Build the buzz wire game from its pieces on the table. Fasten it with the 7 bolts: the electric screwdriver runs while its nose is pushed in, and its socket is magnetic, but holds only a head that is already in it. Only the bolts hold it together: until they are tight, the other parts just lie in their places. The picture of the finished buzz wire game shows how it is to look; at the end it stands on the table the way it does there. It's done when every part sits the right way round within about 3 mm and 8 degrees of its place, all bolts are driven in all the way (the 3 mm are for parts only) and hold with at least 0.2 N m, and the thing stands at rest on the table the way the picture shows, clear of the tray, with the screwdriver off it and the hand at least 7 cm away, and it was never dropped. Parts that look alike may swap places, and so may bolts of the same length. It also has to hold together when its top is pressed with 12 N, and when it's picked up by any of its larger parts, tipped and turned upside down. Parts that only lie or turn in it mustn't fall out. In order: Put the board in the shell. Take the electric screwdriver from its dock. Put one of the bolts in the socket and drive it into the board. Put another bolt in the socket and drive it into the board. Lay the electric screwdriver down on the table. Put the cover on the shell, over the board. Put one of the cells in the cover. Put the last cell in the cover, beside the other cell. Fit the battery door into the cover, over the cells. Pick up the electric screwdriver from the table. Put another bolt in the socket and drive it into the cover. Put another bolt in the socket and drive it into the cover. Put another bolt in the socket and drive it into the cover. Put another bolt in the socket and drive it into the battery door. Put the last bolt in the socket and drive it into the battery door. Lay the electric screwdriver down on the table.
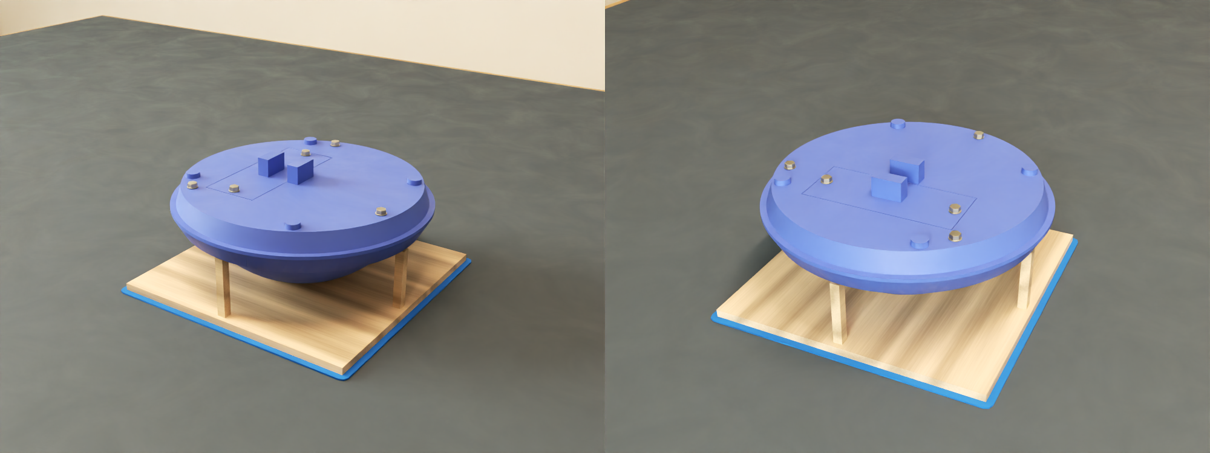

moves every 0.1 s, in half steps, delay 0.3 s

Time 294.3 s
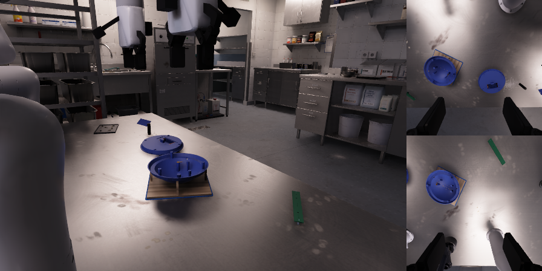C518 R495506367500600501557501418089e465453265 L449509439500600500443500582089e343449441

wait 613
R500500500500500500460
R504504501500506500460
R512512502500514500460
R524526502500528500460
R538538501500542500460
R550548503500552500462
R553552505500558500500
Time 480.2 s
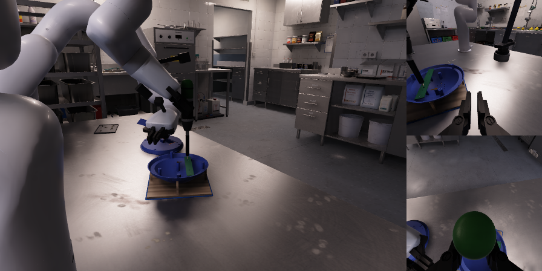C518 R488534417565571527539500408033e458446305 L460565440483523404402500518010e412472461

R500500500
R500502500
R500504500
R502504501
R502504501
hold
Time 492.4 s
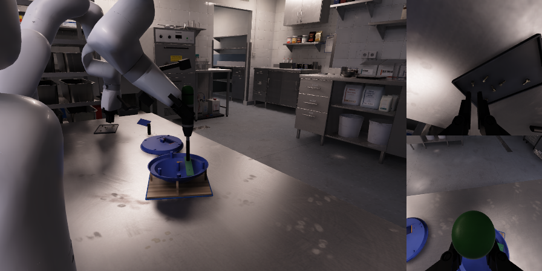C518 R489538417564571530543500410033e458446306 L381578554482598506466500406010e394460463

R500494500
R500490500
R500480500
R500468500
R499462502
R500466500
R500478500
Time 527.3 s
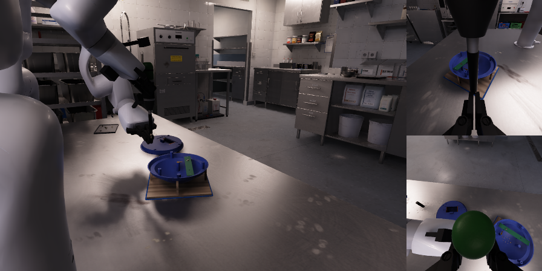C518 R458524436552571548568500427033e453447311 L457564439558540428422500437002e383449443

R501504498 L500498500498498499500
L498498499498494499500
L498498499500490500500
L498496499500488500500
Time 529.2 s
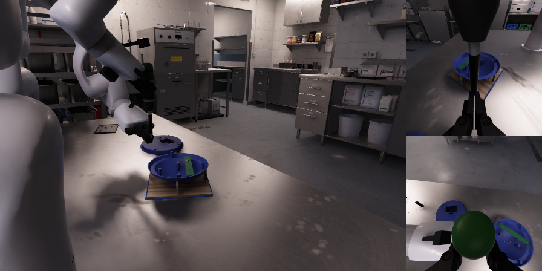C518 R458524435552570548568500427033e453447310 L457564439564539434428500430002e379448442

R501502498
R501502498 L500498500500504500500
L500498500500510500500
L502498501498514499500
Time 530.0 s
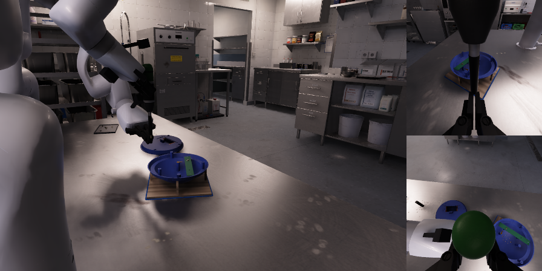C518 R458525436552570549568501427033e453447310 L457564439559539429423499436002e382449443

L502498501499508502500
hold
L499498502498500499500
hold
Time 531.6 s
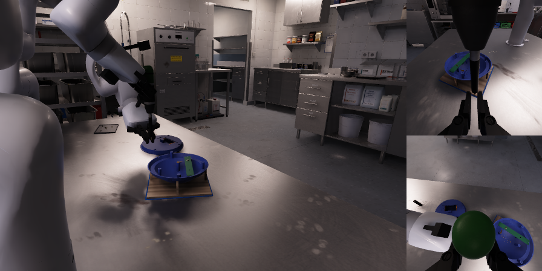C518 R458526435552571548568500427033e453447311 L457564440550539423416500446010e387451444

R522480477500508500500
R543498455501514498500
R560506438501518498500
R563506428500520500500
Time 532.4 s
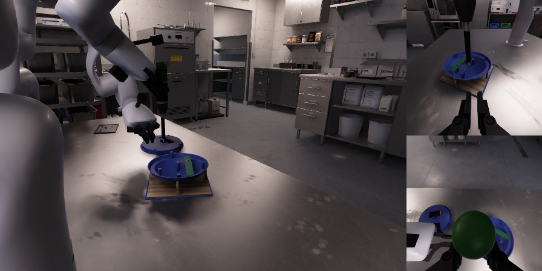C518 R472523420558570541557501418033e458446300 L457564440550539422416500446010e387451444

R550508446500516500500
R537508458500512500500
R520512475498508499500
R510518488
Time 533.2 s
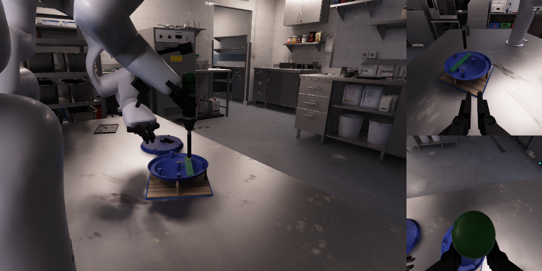C518 R491529401565570528539501408033e465447286 L457564440550539422416500446010e387451444

R498508499
hold
R499498502
hold
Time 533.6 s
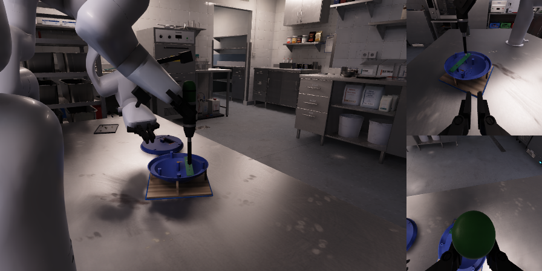C518 R491534400566570528539500408033e464446289 L457564440550539422416500446010e387451444

hold
hold
hold
hold
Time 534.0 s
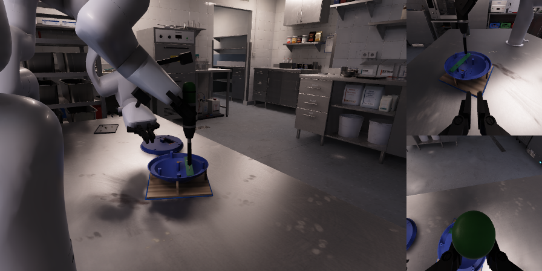C518 R491534401565570528539500408033e464446289 L457564440550539422416500446010e387451444

hold
hold
hold
hold
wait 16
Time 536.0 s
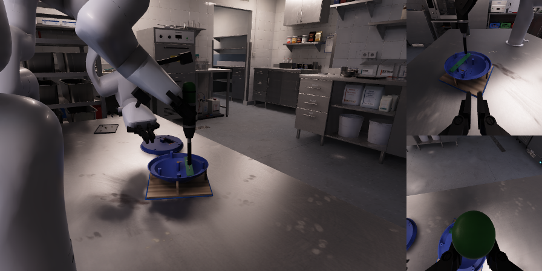C518 R491534401565570528539500408033e464446289 L457564440550539422416500446010e387451444

hold
hold
hold
hold
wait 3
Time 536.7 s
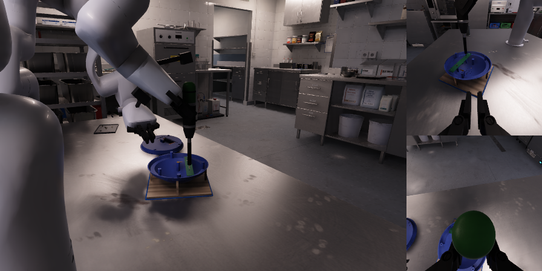C518 R491534401565570528539500408033e464446289 L457564440550539422416500446010e387451444

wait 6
R500500500
R500502500
R501504498
R503502500
R502502501
R499504502
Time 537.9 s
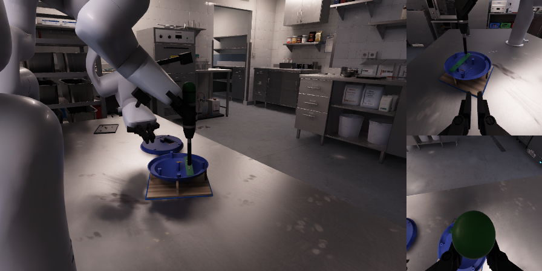C518 R491534401565570528539500408033e464446289 L457564440550539422416500446010e387451444

hold
R497500500
hold
hold
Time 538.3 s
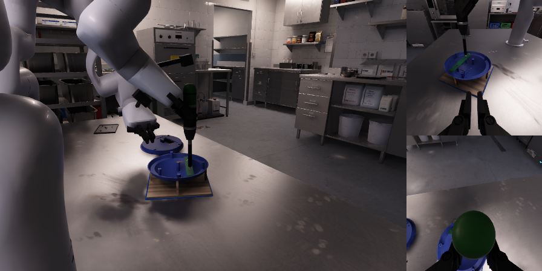C518 R491535401565570528539500408033e463446290 L457564440550539422416500446010e387451444

hold
R501498498
R503500500
hold
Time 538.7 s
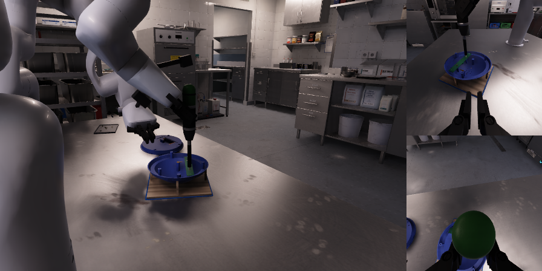C518 R490536401565570528539500408033e463446290 L457564440550539422416500446010e387451444

hold
R500498500
R498500499
hold
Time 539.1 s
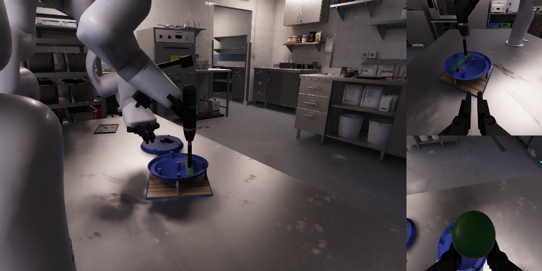C518 R491536401565570528539501408033e463446290 L457564440550539422416500446010e387451444

R500502500
R499504502
R499504502
hold
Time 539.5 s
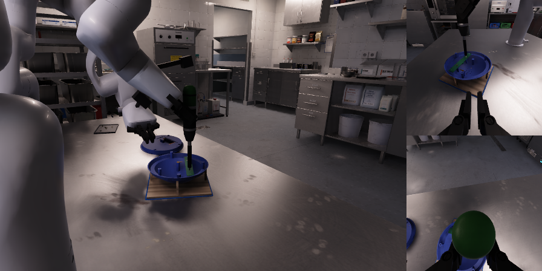C518 R491536401565570528539501408033e463446290 L457564440550539422416500446010e387451444

R500500500501500498500
hold
hold
hold
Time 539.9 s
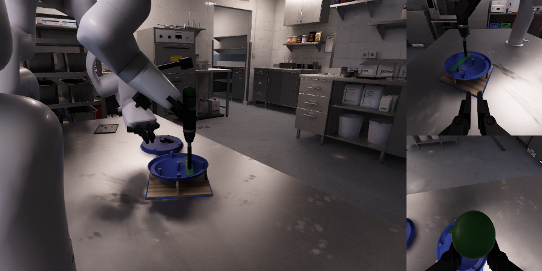C518 R491537401566570528539500408033e463446291 L457564440550539422416500446010e387451444

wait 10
R500502500 L496494507
R500506500 L489486517500500500512
R500510500 L487482531509498505500
R500510500 L491484542518496513500
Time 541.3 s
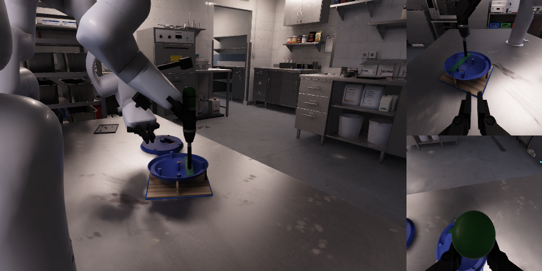C518 R491537401566570528539501408033e463446291 L457564440550539422416500446010e387451444

R502510501 L500490550530494520500
L507504548539490525500
R501508498 L512508551545488530500
L511508556546488533500
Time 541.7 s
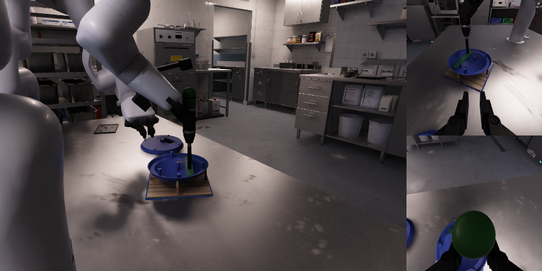C518 R490538401566570528539500408033e463446291 L455561446549546426417500444023e380448443

R501510498 L512506557546488533500
L510508553544488534500
R503510500 L512506551546488536500
R503510500 L510506550544488534500
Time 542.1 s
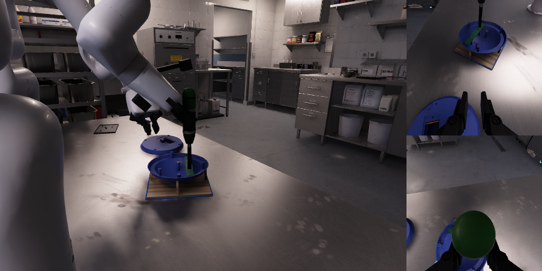C518 R490538401566570528539500408033e463446292 L457562459539578452422501437022e369446438

R503512500 L509506552543488536500
L510506550540488536500
L508516540533490530500
L503530528523494522500
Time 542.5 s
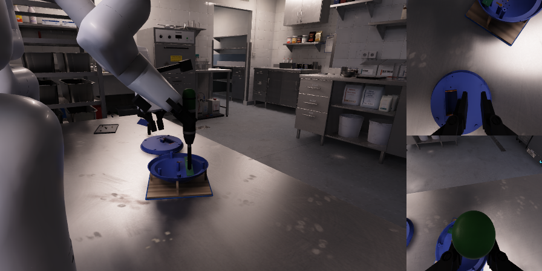C518 R490538401566570527539500408033e463446292 L458563469522595480427502432022e371446437

L502532517514496514500
L502526507
L500514503
L498508499
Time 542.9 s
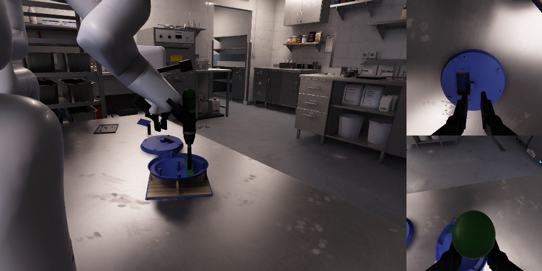C518 R490538401566570527539500408033e462446292 L460567479502600504432504427022e379448438

hold
hold
hold
hold
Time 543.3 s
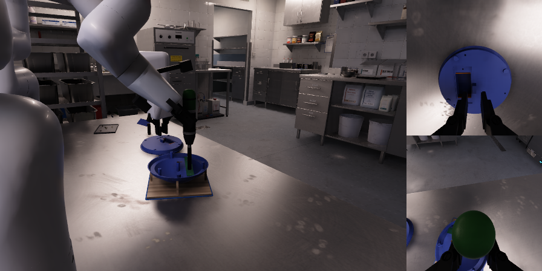C518 R491539401566570528539500408033e462446292 L460570480499600506432504427022e383449439

hold
hold
hold
hold
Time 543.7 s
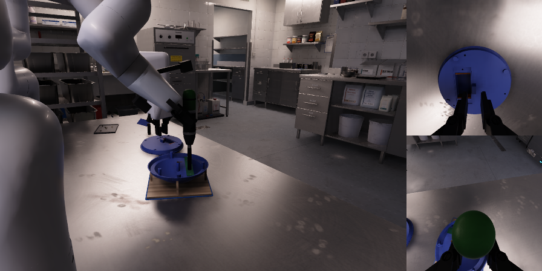C518 R491539401566570528539500408033e462446292 L460570479499600506432504427022e383449439

hold
hold
hold
hold
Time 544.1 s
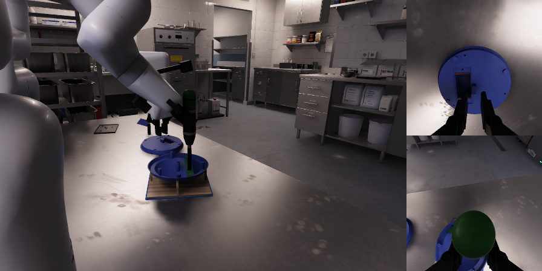C518 R491539401566570528539500408033e462446292 L460570479499600506432504427022e383449439

hold
R500506500
hold
hold
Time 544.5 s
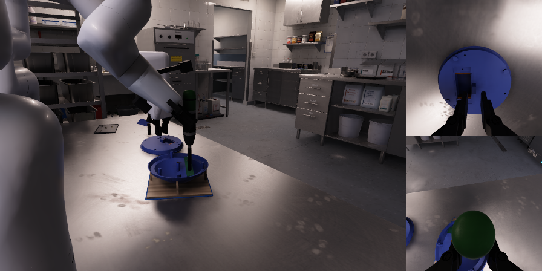C518 R491539401565570529540500408033e463446292 L460570479499600506432504427022e383449439

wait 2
R500504500
R500498500
R500498500502496501500
R500498500502492501500
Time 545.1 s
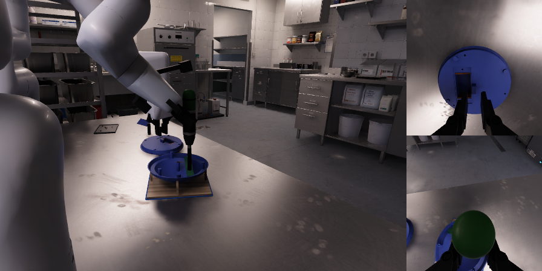C518 R491539401566570528539500408033e462446292 L460570479499600506432504427022e383449439

R500498500500492500500
hold
hold
hold
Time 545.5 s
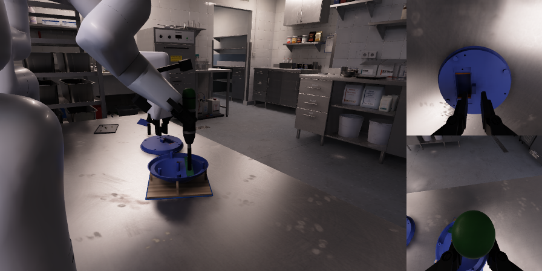C518 R491538401565570530542500409033e463446291 L460570479499600506432504427022e383449439

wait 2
R500494500
R502486501e511502491
R502470501
R502458501
R497464500
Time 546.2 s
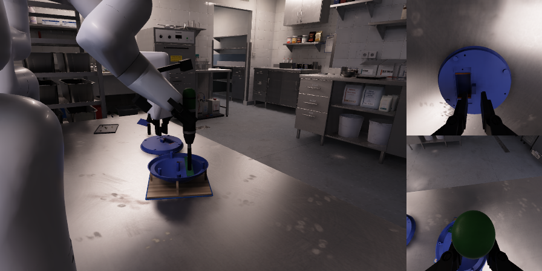C518 R491538401564570531543500410033e463446290 L460570479499600506432504427022e383449439

R498474499
R498486499
R500494500
hold
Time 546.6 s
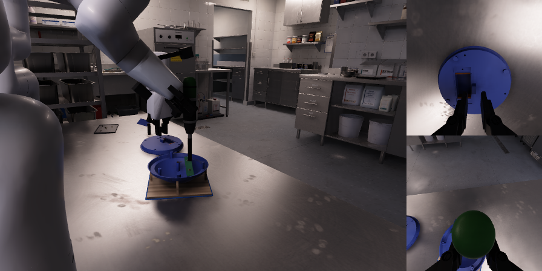C518 R491531401564570531543500410033e465447286 L460570479499600506432504427022e383449439

hold
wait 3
R500498500502500501500
hold
hold
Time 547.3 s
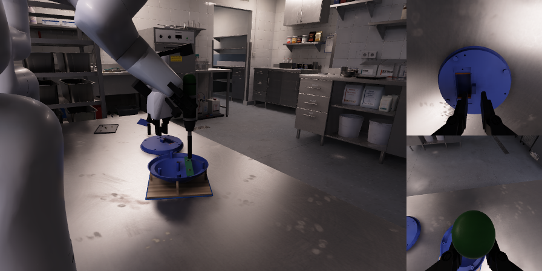C518 R491530401565570531543500410033e466447285 L460570479499600506432504427022e383449439

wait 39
R502498501
R513494506500504500500
R529486512500510500500
R551476519500518500500
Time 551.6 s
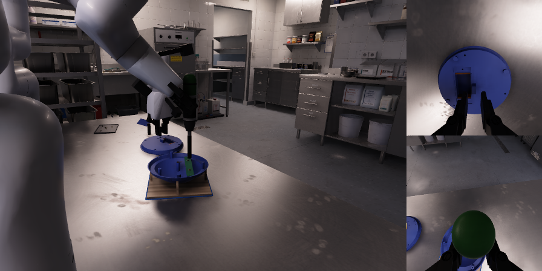C518 R491530401564570531543501410033e466447285 L460570479499600506432504427022e383449439

R568470528500522500500
R583464535501526498500
R587462536501528498500
R591464529500532500500
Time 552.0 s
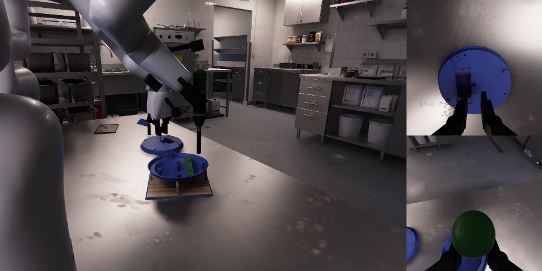C518 R499526404567570524534501406033e464446289 L460570479499600506432504427022e383449439

R595466517500534503500
R595472501501536506500
R600476487501538508500
R597484469501540511500
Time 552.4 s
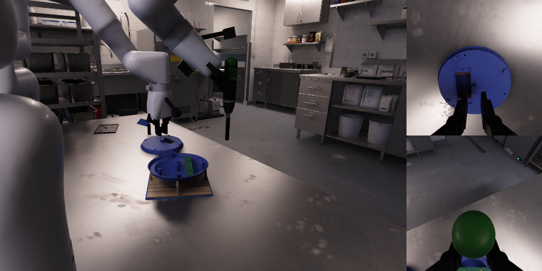C518 R521518411570571506508501400033e460446307 L460570479499600506432504427022e383449439

R587492455504538514500
R580502442506538518500
R576510431508540522500
R563526425511540530500
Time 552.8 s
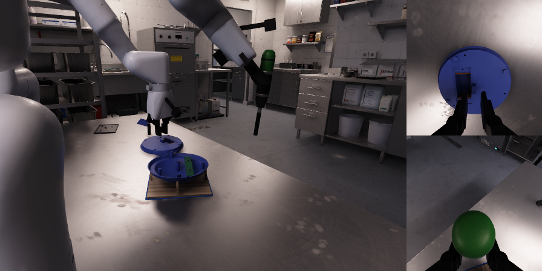C518 R540515407564576489482501402033e460448316 L460570479499600506432504427022e383449439

R547542428519536537500e521506509
R529558431524530540500
R512572432530526546500
R497578438534522544500
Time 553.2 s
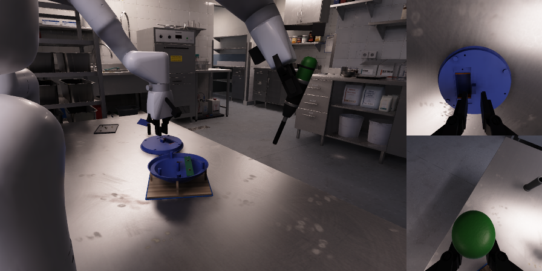C518 R555519391542588479453501412033e464450320 L460570479499600506432504427022e383449439

R490582440537520544500
R488582443539518543500
R488584443541518545500
R488586446542518543500
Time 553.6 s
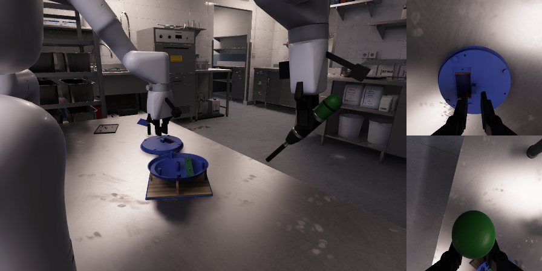C518 R558535377507600495437501423033e469450318 L460570479499600506432504427022e383449439

R485584449542518540500
R489576451541518535500
R492568454540518530500
R491564464534514525500e560536519
